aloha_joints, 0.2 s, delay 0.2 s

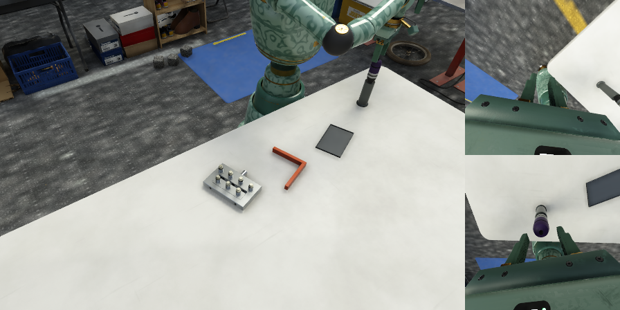R joints 83 16 -77 103 125 -129 130, 420 -24 229, 0 -2 -100, 1 -100 2, 56. L joints 58 69 -40 119 138 -139 114, 400 361 266, 0 1 -100, 30 -95 -1, 24. Torso joints 333. Base. Camera 758 -1227 911, -45 51 -74, 75 66 0
[1.020, 1.202, -0.691, 2.072, 2.406, -2.425, 1.982, 0.22, 1.446, 0.279, -1.335, 1.802, 2.185, -2.258, 2.274, 0.51, 0.333, 0.000, 0.000, 0.000]

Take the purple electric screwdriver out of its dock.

[1.017, 1.202, -0.689, 2.071, 2.403, -2.423, 1.979, 0.22, 1.237, 0.275, -1.304, 1.771, 1.949, -2.221, 2.184, 0.51, 0.333, 0.000, 0.000, 0.000]
